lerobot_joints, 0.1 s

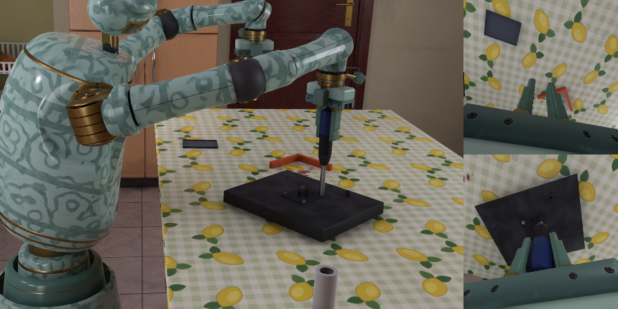R joints 124 9 -97 49 -117 121 -36, 669 -102 196, 0 -1 -100, 57 -82 1, 31. L joints 142 54 -111 83 152 -125 -18, 570 380 231, 0 0 -100, 100 4 0, 20. Torso joints 158. Base. Camera 211 -1537 617, 15 94 -31, 99 -14 4
{"right_j1.pos": 124.5, "right_j2.pos": 8.9, "right_j3.pos": -96.8, "right_j4.pos": 48.7, "right_j5.pos": -116.7, "right_j6.pos": 120.7, "right_j7.pos": -36.2, "right_grip.pos": 28, "left_j1.pos": 142.3, "left_j2.pos": 54.3, "left_j3.pos": -110.8, "left_j4.pos": 82.6, "left_j5.pos": 152.0, "left_j6.pos": -124.7, "left_j7.pos": -17.9, "left_grip.pos": 18, "t1.pos": 157.8, "forward.pos": 0.0, "left.pos": 0.0, "turn_left.pos": 0.0}

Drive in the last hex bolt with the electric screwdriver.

{"right_j1.pos": 124.4, "right_j2.pos": 8.9, "right_j3.pos": -96.6, "right_j4.pos": 48.5, "right_j5.pos": -116.5, "right_j6.pos": 120.7, "right_j7.pos": -36.3, "right_grip.pos": 19, "left_j1.pos": 142.4, "left_j2.pos": 54.3, "left_j3.pos": -110.8, "left_j4.pos": 82.5, "left_j5.pos": 152.0, "left_j6.pos": -124.7, "left_j7.pos": -18.0, "left_grip.pos": 18, "t1.pos": 157.7, "forward.pos": 0.0, "left.pos": 0.0, "turn_left.pos": 0.0}
